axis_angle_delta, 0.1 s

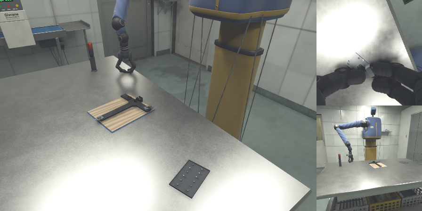R 406 -559 4, -1 0 -100, -86 51 1, 10, tips 0 -17 156, 15 15 158, -15 15 159. Base. Camera 1068 824 669, -48 -69 -54, -82 57 0

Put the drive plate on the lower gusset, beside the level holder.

position: 0.0 0.0 0.0; gripper: 1.1; thumb: 0.0 0.1 0.2; index: 0.0 0.0 0.1; middle: 0.0 -0.1 0.1
